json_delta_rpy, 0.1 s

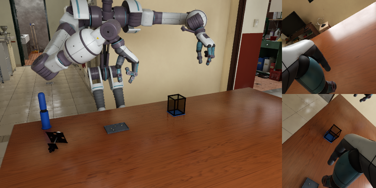R 642 -65 244, 8 -20 -98, -2 98 -20, 19, tips 21 31 153, 23 86 155, 9 54 93. L 618 438 295, 0 1 -100, -98 -18 0, 19, tips 21 -31 153, 23 -85 155, 8 -54 93. Base. Camera 1621 -390 522, -87 36 -33, 39 92 0

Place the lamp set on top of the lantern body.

{"left": {"grip": 0.15}, "base": {"forward": 0.0, "left": -13.7, "turn_left": 0.0}}
